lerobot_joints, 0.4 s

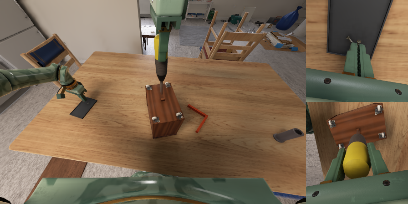R joints 131 15 -94 89 -98 117 -62, 440 -21 410, -1 1 -100, 99 13 0, 37. L joints 95 48 -121 59 -91 69 149, 561 447 38, 1 -2 -100, 33 94 -1, 2. Torso joints 296. Base. Head 0 54. Camera 157 0 561, 59 0 -81, 0 -100 0
{"right_j1.pos": 131.1, "right_j2.pos": 14.5, "right_j3.pos": -93.8, "right_j4.pos": 88.5, "right_j5.pos": -97.9, "right_j6.pos": 116.7, "right_j7.pos": -62.2, "right_grip.pos": 34, "left_j1.pos": 95.2, "left_j2.pos": 47.5, "left_j3.pos": -121.4, "left_j4.pos": 58.9, "left_j5.pos": -91.1, "left_j6.pos": 69.3, "left_j7.pos": 148.5, "left_grip.pos": 2, "t1.pos": 295.7, "forward.pos": 0.0, "left.pos": 0.0, "turn_left.pos": 0.0, "pan.pos": 0.0, "tilt.pos": 53.9}

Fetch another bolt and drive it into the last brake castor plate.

{"right_j1.pos": 131.3, "right_j2.pos": 14.5, "right_j3.pos": -93.8, "right_j4.pos": 88.5, "right_j5.pos": -97.9, "right_j6.pos": 116.9, "right_j7.pos": -62.3, "right_grip.pos": 0, "left_j1.pos": 97.8, "left_j2.pos": 52.6, "left_j3.pos": -118.3, "left_j4.pos": 69.3, "left_j5.pos": -88.9, "left_j6.pos": 69.3, "left_j7.pos": 128.3, "left_grip.pos": 3, "t1.pos": 295.8, "forward.pos": -0.1, "left.pos": 0.0, "turn_left.pos": 0.0, "pan.pos": 0.0, "tilt.pos": 53.8}
